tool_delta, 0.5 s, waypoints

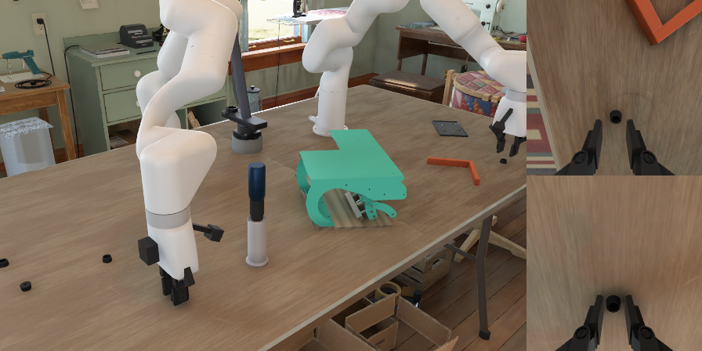R -164 587 737, 0 100 0, 64 0 -77, 28. L 742 562 1374, 0 100 0, -64 0 77, 31. Camera 616, 0 43 90, 100 0 0

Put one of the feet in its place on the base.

R500500501500500500485
